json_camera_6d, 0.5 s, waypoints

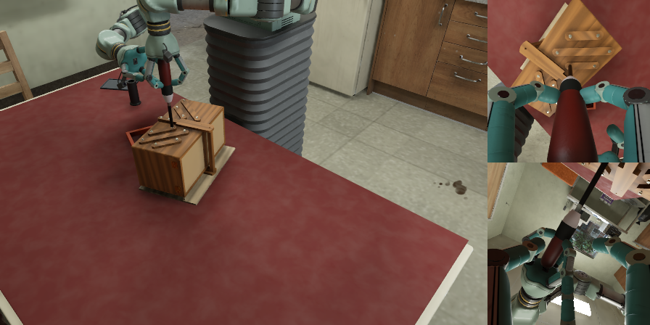R -269 -265 1176, 71 50 -49, 70 -44 57, 67, tips 0 -43 147, 37 21 147, -35 18 145. L -218 -222 1131, 2 80 59, -65 46 -61, 25, tips 0 22 132, 18 -9 132, -17 -9 131. Base. Camera 835, -1 -79 -61
{"right": {"position": [-0.269, -0.265, 1.176], "rotation": [-0.066, 0.749, 0.659, 0.698, -0.437, 0.567], "gripper": 0.067, "thumb": [0.000, -0.043, 0.147], "index": [0.037, 0.021, 0.147], "middle": [-0.035, 0.018, 0.145]}, "left": {"position": [-0.218, -0.222, 1.131], "rotation": [0.763, 0.372, -0.529, -0.646, 0.463, -0.607], "gripper": 0.025, "thumb": [0.000, 0.022, 0.132], "index": [0.018, -0.009, 0.132], "middle": [-0.017, -0.009, 0.131]}, "base": [0.000, 0.000, 0.000]}

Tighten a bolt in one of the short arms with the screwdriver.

{"right": {"position": [-0.266, -0.264, 1.176], "rotation": [-0.067, 0.748, 0.660, 0.696, -0.439, 0.569], "gripper": 0.070, "thumb": [0.000, -0.043, 0.147], "index": [0.037, 0.022, 0.147], "middle": [-0.038, 0.022, 0.147]}, "left": {"position": [-0.220, -0.222, 1.133], "rotation": [0.911, 0.228, -0.344, -0.412, 0.553, -0.724], "gripper": 0.011, "thumb": [0.000, 0.008, 0.122], "index": [-0.002, 0.002, 0.115], "middle": [-0.001, 0.001, 0.120]}, "base": [0.000, 0.000, 0.001]}
